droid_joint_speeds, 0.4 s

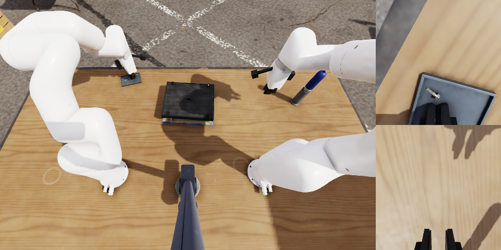R joints 28 -18 -34 146 -13 49 -80, 418 -376 150, 1 0 -100, 99 -13 1, 15. L joints -3 32 4 107 -4 40 -54, 618 325 28, 0 0 -100, -84 -54 0, 6. Head 0 63. Camera -97 0 788, 45 0 -89, 0 -100 0

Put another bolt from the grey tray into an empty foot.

[0.00, 0.00, 0.00, 0.00, 0.00, 0.00, 0.00, 0.83, -0.26, -0.28, 0.29, 0.25, 0.34, -0.11, -0.46, 1.00, 0.00, 0.00]
